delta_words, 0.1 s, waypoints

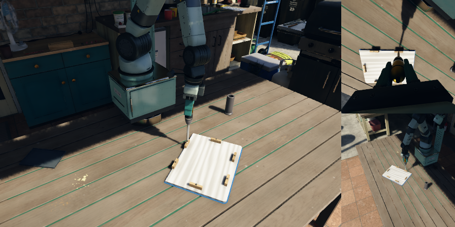R 74 507 800, -7 100 1, 21 0 98, 32. Camera 697, 0 55 84, 100 -1 0

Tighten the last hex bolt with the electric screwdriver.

R down 1 tipaway 0 close 32
